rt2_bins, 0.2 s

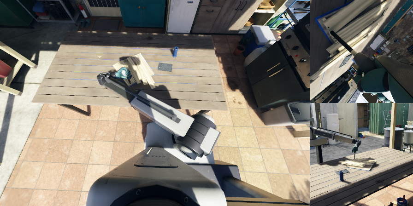R 533 378 160, -7 -99 -9, 96 -4 -26, 0, tips 36 66 101, 19 31 74, 6 29 74, -9 26 68, -21 27 67. Base. Camera 9 175 884, 36 1 -93, 3 -100 0

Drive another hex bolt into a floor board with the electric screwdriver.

0 129 127 126 128 128 128 255 128 128 128 128 128 128 128 128 128 128 128 128 128 128 128 128 128 128
